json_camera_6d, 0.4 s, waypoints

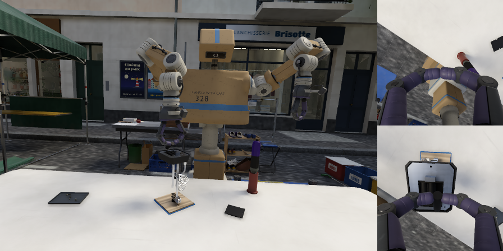R -65 76 709, -1 99 11, -80 6 -60, 9, tips 0 -17 130, 0 9 131. L 461 -19 799, -4 99 14, -80 5 -60, 0, tips 0 7 129, 0 -6 129. Base. Camera 409, 4 -99 -14
{"right": {"position": [-0.065, 0.076, 0.709], "rotation": [0.605, 0.089, -0.791, -0.796, 0.057, -0.602], "gripper": 0.009, "thumb": [0.000, -0.017, 0.130], "index": [0.000, 0.009, 0.131]}, "left": {"position": [0.461, -0.019, 0.799], "rotation": [0.598, 0.135, -0.790, -0.801, 0.050, -0.597], "gripper": 0.000, "thumb": [0.000, 0.007, 0.129], "index": [0.000, -0.006, 0.129]}, "base": [0.000, 0.000, 0.000]}

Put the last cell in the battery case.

{"right": {"position": [-0.066, 0.102, 0.711], "rotation": [0.611, 0.137, -0.780, -0.790, 0.051, -0.611], "gripper": 0.000, "thumb": [0.000, -0.012, 0.128], "index": [0.000, 0.002, 0.127]}, "left": {"position": [0.462, -0.019, 0.799], "rotation": [0.598, 0.135, -0.790, -0.801, 0.051, -0.597], "gripper": 0.000, "thumb": [0.000, 0.003, 0.127], "index": [0.000, -0.001, 0.127]}, "base": [0.000, 0.000, 0.000]}
